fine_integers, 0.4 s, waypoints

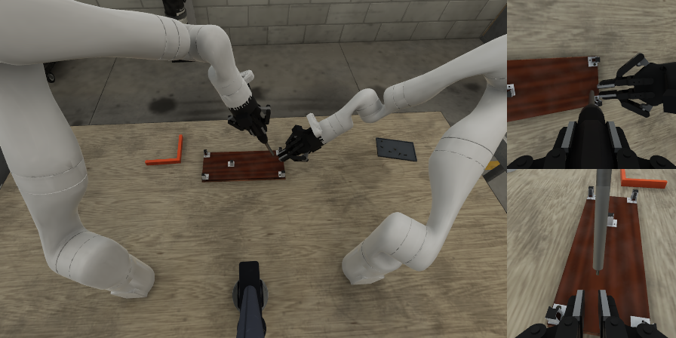R 442 -147 81, -10 78 -62, 99 13 1, 13. L 438 -44 231, 6 -37 -93, -7 -93 37, 28. Camera -90 -4 813, 55 -3 -84, -5 -100 0
44217,-14672,8149,-15457,-17729,-7613,1300,43849,-4441,23090,27593,-841,1091,2811

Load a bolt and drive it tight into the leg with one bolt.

44024,-15817,3869,-15876,-15870,-9095,1300,49783,-11129,23069,30670,-170,196,44
